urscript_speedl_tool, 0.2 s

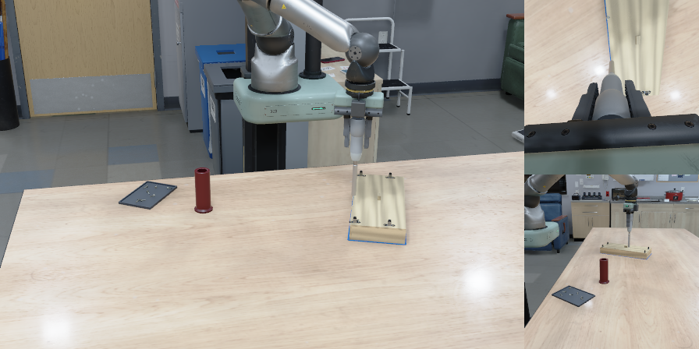R 226 566 1523, 0 100 1, 98 0 -18, 35. Base. Camera 771, 0 39 92, 100 0 0

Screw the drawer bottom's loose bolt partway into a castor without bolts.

speedl(in_tool([0.005, 0.001, -0.002, 0.00, 0.00, 0.00]), a=5)
rq_move(196)
set_base([0.000, 0.000, 0.00])
